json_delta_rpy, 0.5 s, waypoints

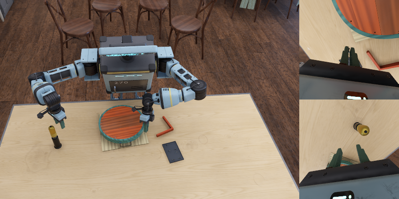R 456 -414 248, -1 0 -100, -71 -71 1, 44. L 443 94 132, 33 -7 -94, -81 49 -32, 6. Base. Camera 1505 -17 1495, -70 8 -71, 9 100 3

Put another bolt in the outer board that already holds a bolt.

{"right": {"position": {"x": -0.6, "y": 0.2, "z": 0.1}, "rotation": {"roll": 0.4, "pitch": 0.0, "yaw": -0.4}}, "left": {"position": {"x": -10.5, "y": -59.3, "z": -5.0}, "rotation": {"roll": 18.1, "pitch": 1.6, "yaw": -9.1}, "grip": 0.00}, "base": {"forward": 0.2, "left": 0.1, "turn_left": 0.0}}
